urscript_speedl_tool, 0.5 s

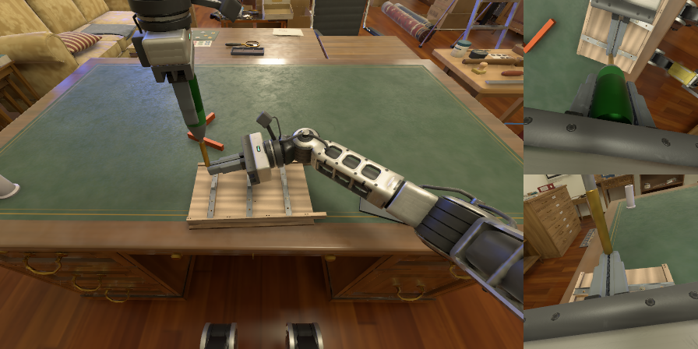R -107 359 321, -97 16 -17, -18 0 98, 2. L -119 209 321, 1 100 -2, 19 -2 -98, 37. Base. Head 0 50. Camera 464, 0 77 64, 100 0 0

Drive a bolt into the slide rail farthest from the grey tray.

speedl(in_tool([0.000, 0.000, 0.000, 0.00, 0.00, 0.00]), a=5) # right
rq_move(255) # right
speedl(in_tool([-0.001, 0.001, 0.000, 0.00, 0.00, -0.74]), a=5) # left
rq_move(255) # left
set_base([0.000, 0.000, 0.000])
set_head([0.00, 0.00])
